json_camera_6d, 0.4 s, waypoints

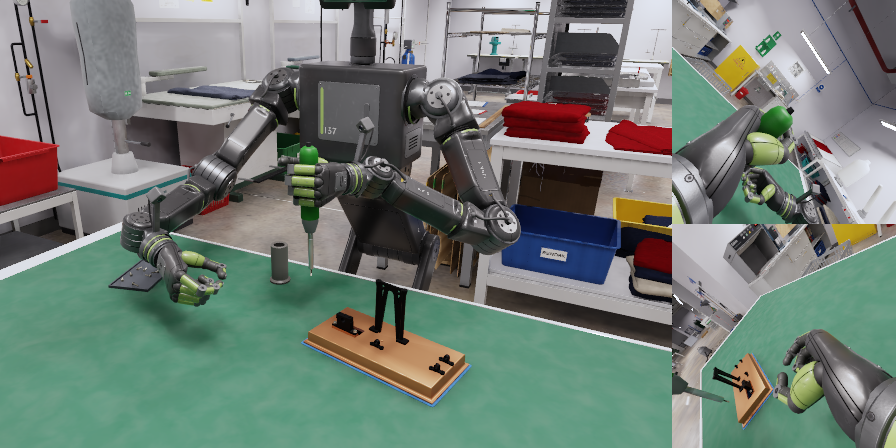R -197 106 955, 96 27 10, -4 47 -88, 4, tips 17 33 106, 18 61 108, 6 44 74, -10 40 66, -21 39 60. L -110 -92 932, -99 -4 -10, -9 -23 97, 0, tips 35 -63 103, 20 -36 71, 5 -35 70, -9 -30 66, -22 -29 64. Base. Camera 562, 1 -93 -36
{"right": {"position": [-0.197, 0.106, 0.955], "rotation": [0.287, -0.841, -0.459, -0.041, 0.468, -0.883], "gripper": 0.004, "thumb": [0.017, 0.033, 0.106], "index": [0.018, 0.061, 0.108], "middle": [0.006, 0.044, 0.074], "ring": [-0.010, 0.040, 0.066], "little": [-0.021, 0.039, 0.060]}, "left": {"position": [-0.110, -0.092, 0.932], "rotation": [0.065, -0.971, -0.228, -0.086, -0.233, 0.969], "gripper": 0.000, "thumb": [0.035, -0.063, 0.103], "index": [0.020, -0.036, 0.071], "middle": [0.005, -0.035, 0.070], "ring": [-0.009, -0.030, 0.066], "little": [-0.022, -0.029, 0.064]}, "base": [0.000, 0.000, 0.000]}

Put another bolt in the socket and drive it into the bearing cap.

{"right": {"position": [-0.203, 0.116, 0.932], "rotation": [0.376, -0.800, -0.468, -0.077, 0.477, -0.876], "gripper": 0.004, "thumb": [0.017, 0.032, 0.107], "index": [0.018, 0.061, 0.107], "middle": [0.006, 0.044, 0.074], "ring": [-0.010, 0.040, 0.065], "little": [-0.021, 0.039, 0.060]}, "left": {"position": [-0.048, -0.047, 0.884], "rotation": [0.053, -0.973, -0.226, -0.154, -0.232, 0.960], "gripper": 0.000, "thumb": [0.034, -0.066, 0.101], "index": [0.021, -0.044, 0.056], "middle": [0.006, -0.045, 0.055], "ring": [-0.011, -0.043, 0.054], "little": [-0.022, -0.039, 0.047]}, "base": [0.000, 0.000, 0.000]}
